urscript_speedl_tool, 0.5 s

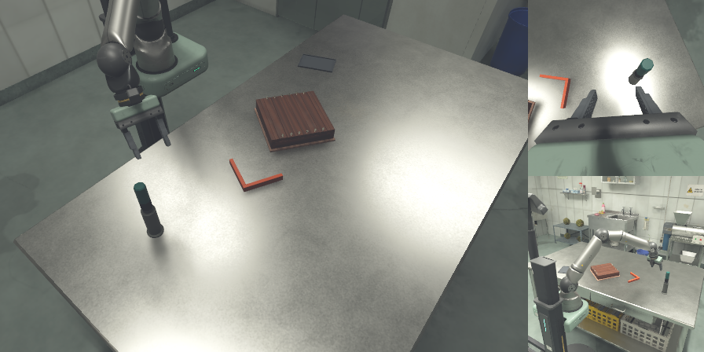R -280 696 710, 29 87 -41, -82 0 -58, 70. Base. Camera 933, 0 75 66, 100 0 0

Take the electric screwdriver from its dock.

speedl(in_tool([0.000, 0.000, 0.000, 0.00, 0.00, 0.00]), a=5)
rq_move(92)
set_base([0.002, -0.150, -0.002])
